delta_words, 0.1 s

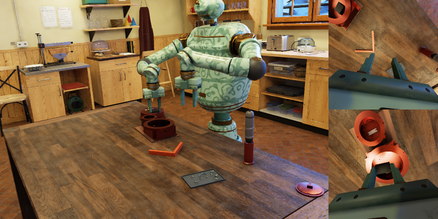R -79 473 1584, 1 100 1, 97 -1 25, 40. L 91 372 1312, 0 100 1, 85 0 -52, 49. Base. Camera 615, -2 29 96, 100 6 0

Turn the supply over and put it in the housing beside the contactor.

R right 5 down 19 near 6 ccw 10 close 10 L right 0 B500500500
